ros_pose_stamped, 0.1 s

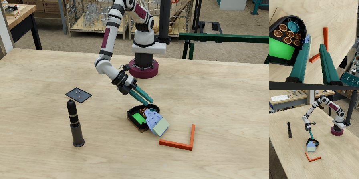R 418 62 114, 4 75 -66, 27 63 73, 24. Camera 1242 121 795, -79 -11 -60, -14 99 0
pose: {position: {x: 0.4179, y: 0.0615, z: 0.1143}, orientation: {x: -0.132, y: -0.901, z: -0.411, w: 0.038}}
gripper: {position: 0.0243}

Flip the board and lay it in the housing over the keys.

pose: {position: {x: 0.4186, y: 0.0469, z: 0.1162}, orientation: {x: -0.170, y: -0.888, z: -0.426, w: -0.032}}
